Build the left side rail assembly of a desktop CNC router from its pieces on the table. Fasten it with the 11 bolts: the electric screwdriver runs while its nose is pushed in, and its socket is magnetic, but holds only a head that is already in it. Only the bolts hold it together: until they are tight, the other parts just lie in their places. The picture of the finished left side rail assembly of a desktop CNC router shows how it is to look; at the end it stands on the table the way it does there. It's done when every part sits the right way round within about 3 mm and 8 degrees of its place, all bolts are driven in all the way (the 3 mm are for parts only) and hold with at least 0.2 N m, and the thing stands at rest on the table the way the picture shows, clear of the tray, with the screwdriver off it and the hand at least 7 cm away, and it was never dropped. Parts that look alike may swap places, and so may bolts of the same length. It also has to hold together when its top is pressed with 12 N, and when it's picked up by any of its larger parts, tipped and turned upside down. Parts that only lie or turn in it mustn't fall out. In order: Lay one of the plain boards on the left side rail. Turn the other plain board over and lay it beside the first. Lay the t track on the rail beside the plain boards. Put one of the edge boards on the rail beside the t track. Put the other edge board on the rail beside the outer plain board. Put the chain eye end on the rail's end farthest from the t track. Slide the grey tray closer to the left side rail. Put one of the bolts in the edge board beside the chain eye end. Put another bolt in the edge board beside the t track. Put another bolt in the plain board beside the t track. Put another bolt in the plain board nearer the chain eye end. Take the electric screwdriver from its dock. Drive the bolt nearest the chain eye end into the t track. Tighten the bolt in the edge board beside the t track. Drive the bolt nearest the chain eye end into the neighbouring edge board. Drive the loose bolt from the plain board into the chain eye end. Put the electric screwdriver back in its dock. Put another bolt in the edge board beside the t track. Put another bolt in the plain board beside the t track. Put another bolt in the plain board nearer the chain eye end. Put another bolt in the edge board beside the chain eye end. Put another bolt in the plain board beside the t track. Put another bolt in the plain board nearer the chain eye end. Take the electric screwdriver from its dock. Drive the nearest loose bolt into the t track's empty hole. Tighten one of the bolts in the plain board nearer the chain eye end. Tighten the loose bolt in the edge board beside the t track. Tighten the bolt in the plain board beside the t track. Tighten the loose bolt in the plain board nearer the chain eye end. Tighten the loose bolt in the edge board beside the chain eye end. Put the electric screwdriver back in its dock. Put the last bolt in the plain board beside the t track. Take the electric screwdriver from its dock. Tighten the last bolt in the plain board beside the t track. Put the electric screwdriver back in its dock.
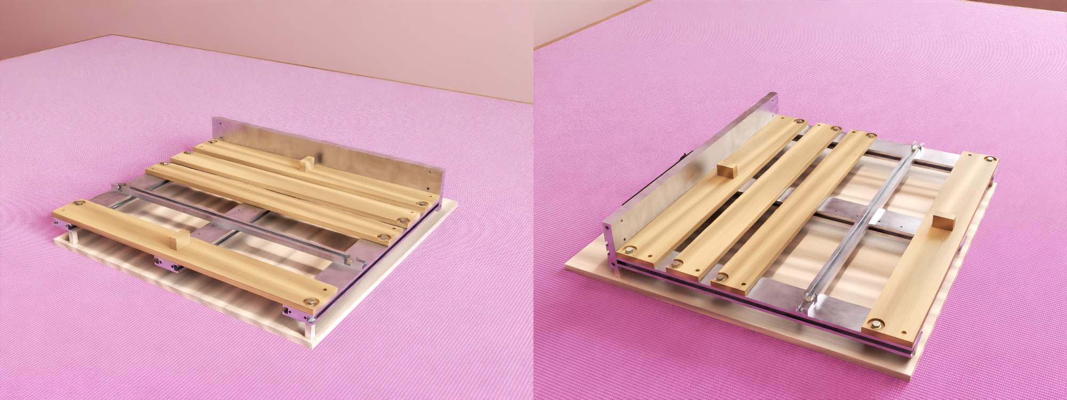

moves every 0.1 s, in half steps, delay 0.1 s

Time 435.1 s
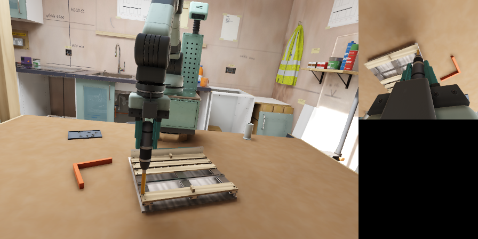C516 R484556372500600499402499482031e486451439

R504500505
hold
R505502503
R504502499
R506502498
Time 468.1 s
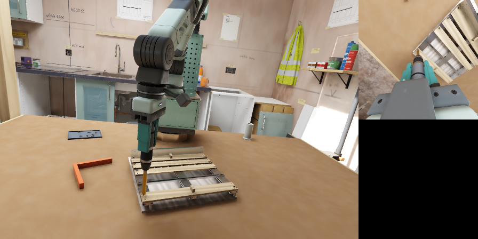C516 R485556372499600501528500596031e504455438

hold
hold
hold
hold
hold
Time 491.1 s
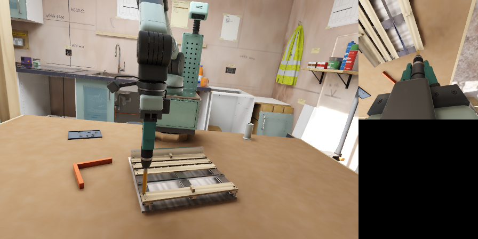C516 R485555371500600500520500402031e471453440

R500500500
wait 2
R500500500
hold
R498502501
hold
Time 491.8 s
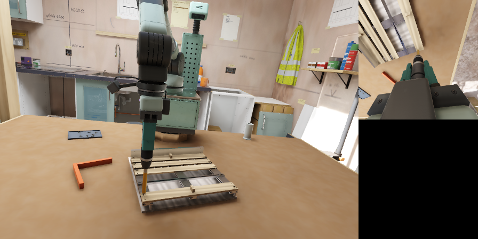C516 R485555371500600500520500402031e471453440

hold
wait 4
R502498501
R502500501
R504500501
R504500501
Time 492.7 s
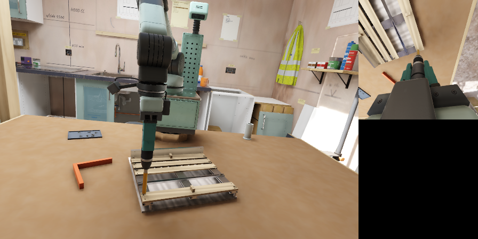C516 R485556372500600500520500402031e471453440

R504500499
R501500496
R499502496
R497502497
R496502499
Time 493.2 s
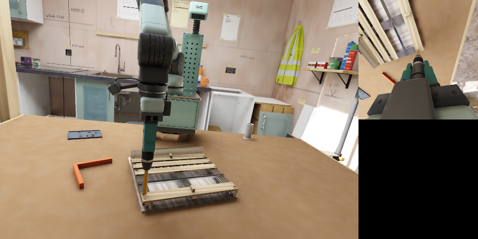C516 R486556371500600500520500402031e472454439

R494502502
R494502502
R495502504
hold
R499500504
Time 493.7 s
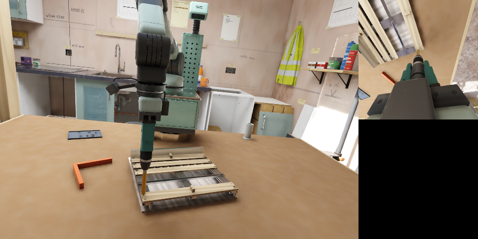C516 R485556371501600500519500402031e471454439

R499500504
R502500506
hold
R503500503
R503500503
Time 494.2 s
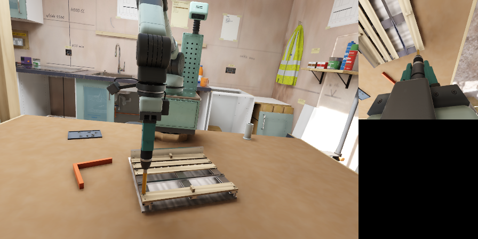C516 R485556372501600499520499402031e471453440

R504500501
R504500499
R506502498
hold
R503498497
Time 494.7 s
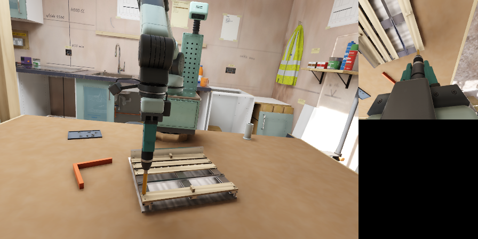C516 R485556372499600500519500402031e472453440

R503500495
R501500498
R499500502
hold
R496502501
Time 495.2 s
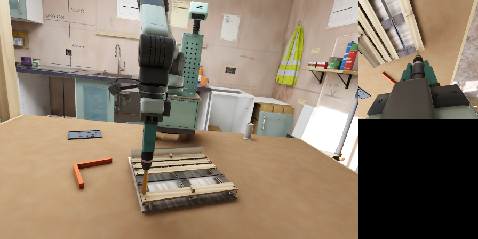C516 R485556372500600500520500402031e472454439

R496502499
hold
R498500501
R500500500
hold
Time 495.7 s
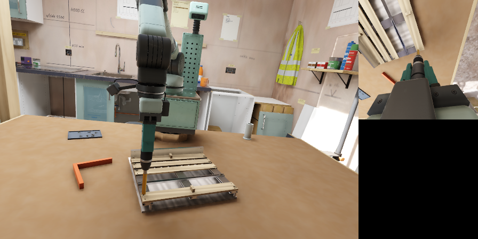C516 R485556372501600500520500402031e471454440

R502502499
hold
hold
hold
hold
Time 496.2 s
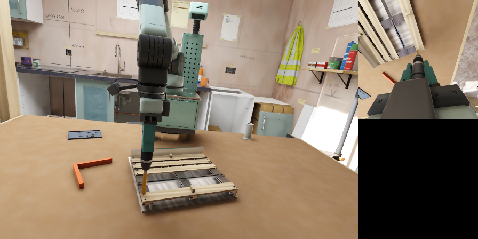C516 R485556372500600500520500402031e472454439

hold
hold
Re508498500
hold
R501504502
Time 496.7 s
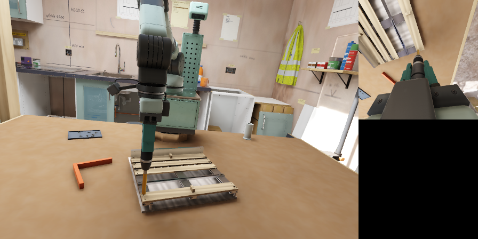C516 R485556372500600500519500402031e472454439

R501506502
R501508502
hold
R501508502
hold
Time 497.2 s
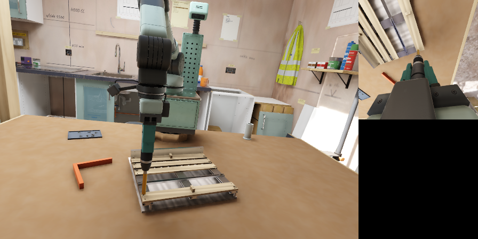C516 R485557372500600500519500402031e473453439

R501508502
R501508502
R501510502
hold
hold
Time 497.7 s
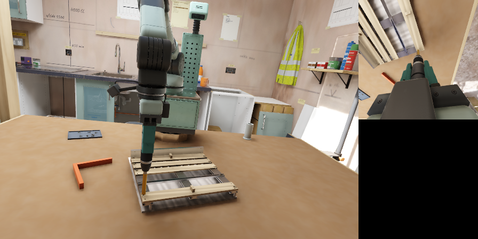C516 R485557372500600500519500402031e473454439

R501508502
hold
R501510502
hold
hold
